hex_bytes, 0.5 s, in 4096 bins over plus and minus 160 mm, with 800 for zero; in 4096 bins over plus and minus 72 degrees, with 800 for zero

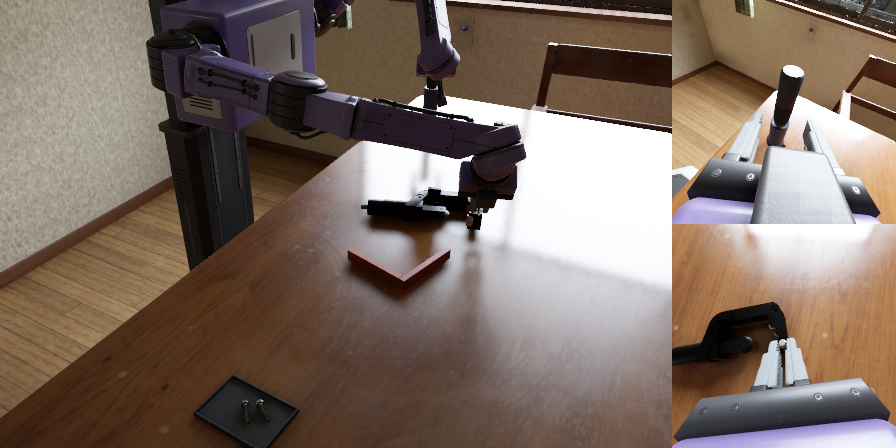R 268 542 937, 10 82 57, 99 0 -17, 11. L 252 446 1471, 12 40 91, 99 0 -13, 59. Camera 600, -1 53 85, 100 1 0

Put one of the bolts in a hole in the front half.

8368057F07FB5837FBE697FF8017FE8008008005DF
